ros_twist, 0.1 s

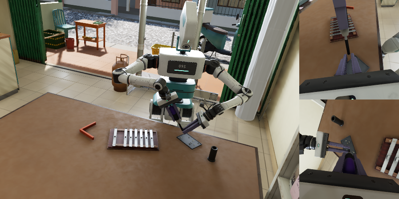R 452 -32 936, 0 50 -86, 11 -86 -50, 30. L 450 36 840, 0 -70 -71, -100 0 0, 16. Base. Camera 1704 -251 1703, -89 3 -46, -2 100 9

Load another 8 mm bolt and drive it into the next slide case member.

right_twist: {linear: {x: 0.000, y: 0.000, z: 0.000}, angular: {x: 0.00, y: 0.00, z: 0.00}}
right_gripper: {position: 0.021}
left_twist: {linear: {x: 0.000, y: 0.000, z: 0.000}, angular: {x: 0.00, y: 0.00, z: 0.00}}
left_gripper: {position: 0.012}
cmd_vel: {linear: {x: 0.000, y: 0.000}, angular: {z: 0.00}}
